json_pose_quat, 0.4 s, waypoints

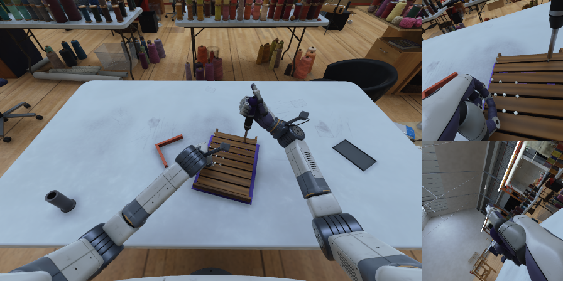R 614 -93 264, -19 94 27, 96 13 23, 0, tips 66 96 78, 21 39 80, 5 38 77, -11 36 73, -29 45 71. L 528 2 53, 8 -34 -94, -97 -24 0, 0, tips 18 -41 106, 20 -52 107, 7 -45 62, -10 -43 56, -22 -42 51. Base. Head 0 49. Camera 128 0 648, 65 0 -76, 0 -100 0
{"right": {"position": [0.614, -0.093, 0.264], "rotation": [0.551, -0.321, -0.511, -0.577], "gripper": 0.000, "thumb": [0.066, 0.096, 0.078], "index": [0.021, 0.039, 0.080], "middle": [0.005, 0.038, 0.077], "ring": [-0.011, 0.036, 0.073], "little": [-0.029, 0.045, 0.071]}, "left": {"position": [0.528, 0.002, 0.053], "rotation": [0.110, 0.776, -0.605, 0.137], "gripper": 0.000, "thumb": [0.018, -0.041, 0.106], "index": [0.020, -0.052, 0.107], "middle": [0.007, -0.045, 0.062], "ring": [-0.010, -0.043, 0.056], "little": [-0.022, -0.042, 0.051]}, "base": [0.000, 0.000, 0.000], "head": [0.001, 0.862]}

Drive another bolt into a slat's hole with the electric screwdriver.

{"right": {"position": [0.618, 0.000, 0.265], "rotation": [0.549, -0.323, -0.512, -0.576], "thumb": [0.064, 0.096, 0.080], "index": [0.021, 0.039, 0.076], "middle": [0.005, 0.039, 0.070], "ring": [-0.011, 0.037, 0.066], "little": [-0.029, 0.044, 0.069]}, "left": {"position": [0.528, 0.002, 0.054], "thumb": [0.019, -0.046, 0.103], "index": [0.020, -0.048, 0.105], "little": [-0.021, -0.041, 0.051]}, "head": [0.004, 0.862]}
